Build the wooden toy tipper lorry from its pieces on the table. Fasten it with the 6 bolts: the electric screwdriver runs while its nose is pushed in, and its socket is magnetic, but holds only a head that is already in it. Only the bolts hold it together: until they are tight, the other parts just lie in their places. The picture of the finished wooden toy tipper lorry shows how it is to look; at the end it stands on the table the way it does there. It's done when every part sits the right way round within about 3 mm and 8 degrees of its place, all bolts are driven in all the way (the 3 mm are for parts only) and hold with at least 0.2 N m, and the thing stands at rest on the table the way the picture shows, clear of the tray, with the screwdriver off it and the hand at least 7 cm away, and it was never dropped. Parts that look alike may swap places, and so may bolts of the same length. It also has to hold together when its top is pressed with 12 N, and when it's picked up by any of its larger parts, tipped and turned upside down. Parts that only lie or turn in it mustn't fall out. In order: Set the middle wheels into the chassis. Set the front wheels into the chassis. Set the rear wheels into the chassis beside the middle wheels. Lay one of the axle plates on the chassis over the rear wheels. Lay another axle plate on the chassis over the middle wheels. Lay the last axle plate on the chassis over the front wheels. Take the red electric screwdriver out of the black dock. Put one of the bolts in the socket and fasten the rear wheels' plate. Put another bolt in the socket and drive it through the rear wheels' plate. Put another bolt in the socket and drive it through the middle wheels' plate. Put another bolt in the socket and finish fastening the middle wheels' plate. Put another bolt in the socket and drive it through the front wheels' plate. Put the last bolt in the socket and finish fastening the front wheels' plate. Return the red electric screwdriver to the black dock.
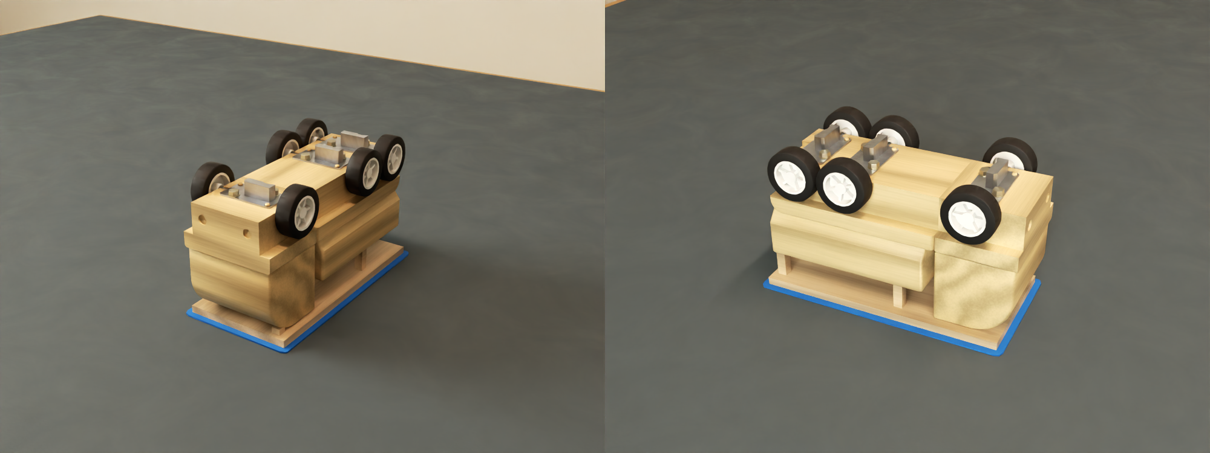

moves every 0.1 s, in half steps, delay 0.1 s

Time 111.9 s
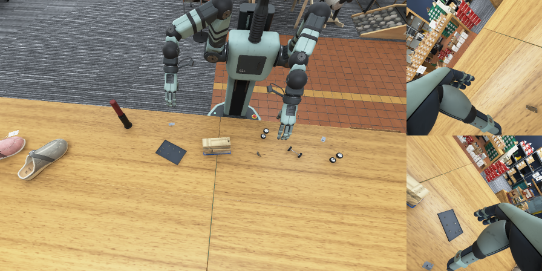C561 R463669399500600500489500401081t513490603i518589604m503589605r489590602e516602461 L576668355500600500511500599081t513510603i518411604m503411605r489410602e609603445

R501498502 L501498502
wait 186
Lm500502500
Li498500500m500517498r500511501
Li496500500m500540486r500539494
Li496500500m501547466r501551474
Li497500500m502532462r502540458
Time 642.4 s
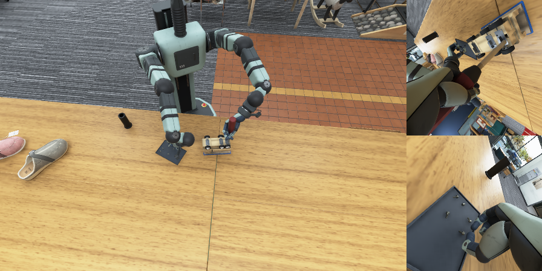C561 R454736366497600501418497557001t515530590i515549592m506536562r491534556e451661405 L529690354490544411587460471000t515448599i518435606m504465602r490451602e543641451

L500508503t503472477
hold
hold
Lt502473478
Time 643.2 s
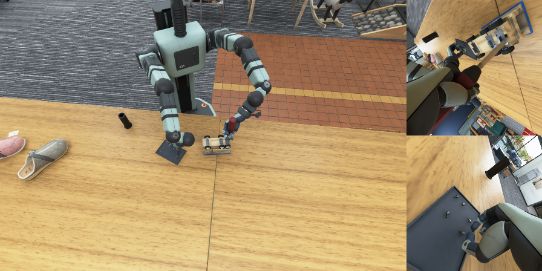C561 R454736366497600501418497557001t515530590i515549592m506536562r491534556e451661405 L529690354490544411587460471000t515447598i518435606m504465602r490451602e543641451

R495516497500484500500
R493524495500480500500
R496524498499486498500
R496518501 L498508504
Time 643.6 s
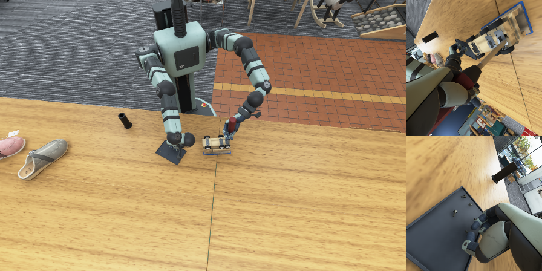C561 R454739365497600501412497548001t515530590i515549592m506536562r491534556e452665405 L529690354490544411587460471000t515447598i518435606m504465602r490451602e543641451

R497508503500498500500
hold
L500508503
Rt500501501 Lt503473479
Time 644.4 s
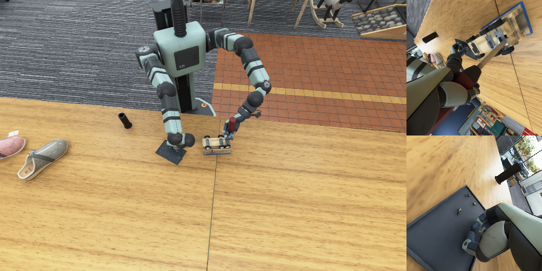C561 R453741365498600501411498546000t515531590i515549591m506536562r491534556e452667405 L529691355490544411587460471000t515448599i518435606m504466602r490451602e543641451

Rt500504500i500496500 L498508501t503472478
Ri500496500
Rt500504500i501495500
Rt500501500i500498500 L500508503
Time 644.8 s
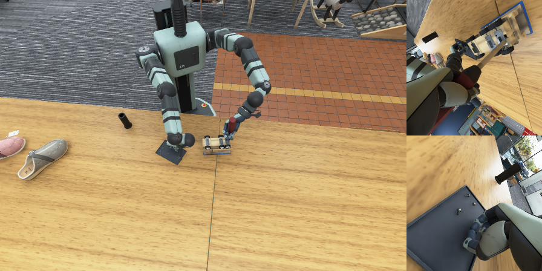C561 R453741365498600501411497546000t515534590i516545591m506536562r491534556e452667405 L529691354490544411587460471000t515448599i518435606m504466602r490451602e543642451

Rt500500499r500500499
Ri500499499m500500498r500500498 L500510503
hold
Rt500502500m500500498r500500498
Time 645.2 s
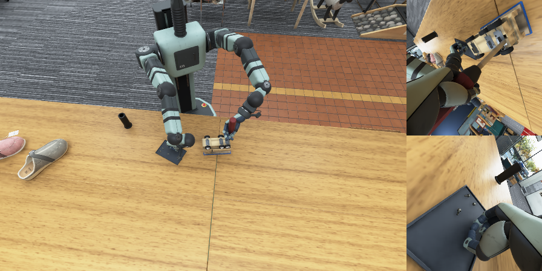C561 R453741365498600501411497546000t515533590i516545591m506536561r491534554e452667405 L529691354491544411587460472000t515448599i517435606m504466602r490451602e543642451

Rm500500498r500501498 Lm501509495
hold
hold
Rr500500499
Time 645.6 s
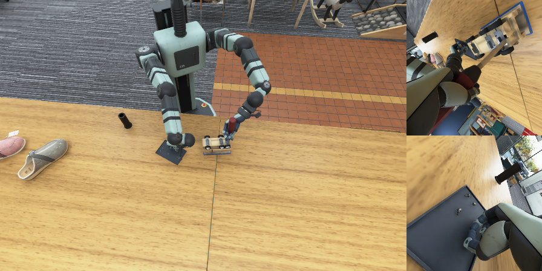C561 R453741365498600501411497546000t515534590i516545591m506536559r491535552e452667405 L529691354490544411587461471000t515448599i518435606m504466602r490451602e543642451

R500496503m500500499
R500492503
R498486501
R498482504
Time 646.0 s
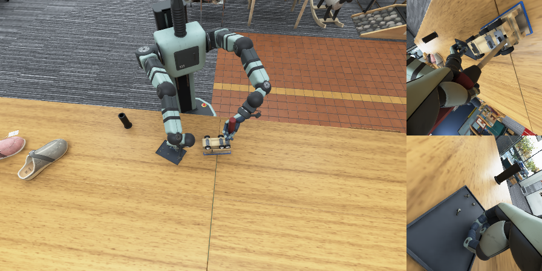C561 R454740365498600501411497546000t514534590i516545591m506536558r491534551e452666405 L529691354490544411587461471000t515448599i518435606m504466602r490451602e543642451

R498480504
R498480504
R497486503
hold
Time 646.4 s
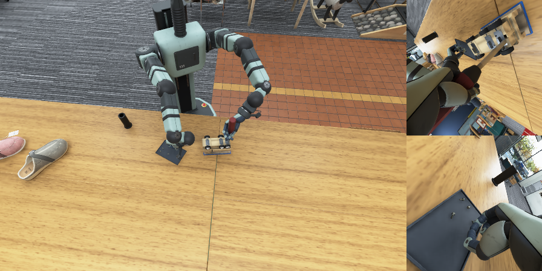C561 R453736365498600501411498546000t514534590i516545591m506536558r491534551e452663406 L529691354490544411587461471000t515448599i518435606m504466602r490451602e543642451

hold
hold
hold
hold
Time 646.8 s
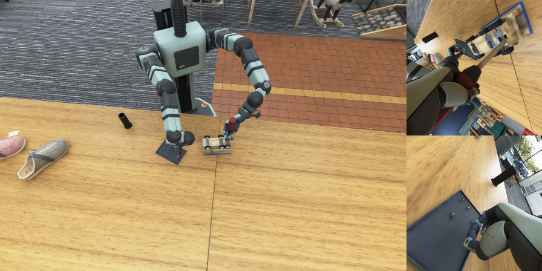C561 R453736365498600501411498546000t514534590i516545591m506536558r491534551e452663406 L529691354490544411587461471000t515448599i518435606m504466602r490451602e543642451

L500506503
L500500503
L500494503
L500486503
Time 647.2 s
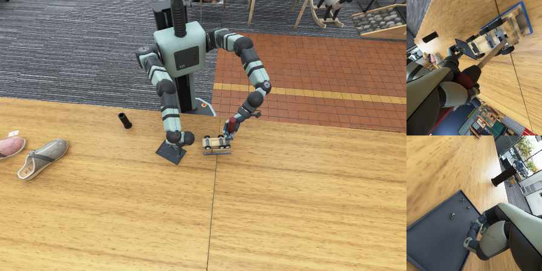C561 R453736365498600501411497546000t514534590i516545591m506536558r491534551e452663406 L529690354490544411587461471000t515448599i518435606m504466602r490451602e543642451

L498478504
L498466507
L498472507
L498484504
